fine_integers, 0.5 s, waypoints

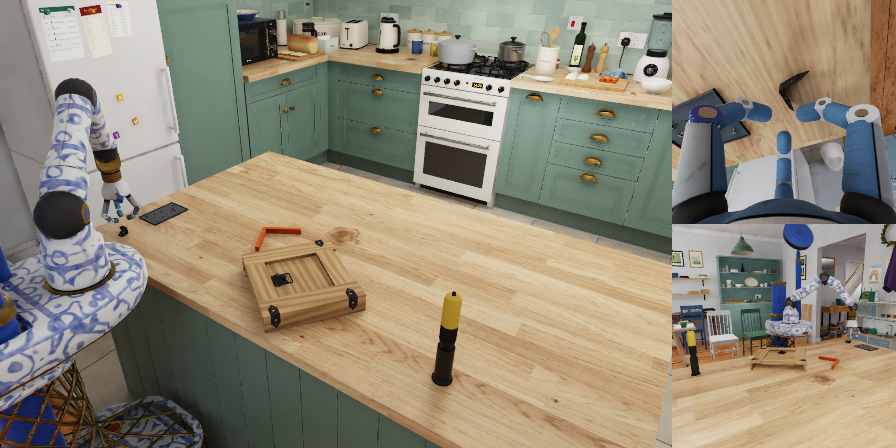R 399 377 47, 0 0 -100, -60 80 -1, 30, tips 0 -23 133, 20 11 133, -20 12 132. Base. Camera -387 -1091 868, 71 51 -49, 58 -81 0
39895,37665,4673,-9980,29772,-86,3041,0,-2327,13276,2010,1150,13285,-2003,1168,13235,0,0,0

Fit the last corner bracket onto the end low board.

39595,36711,1273,-9978,29772,-85,3025,0,-2319,13276,2000,1142,13292,-1993,1172,13226,1,33,0
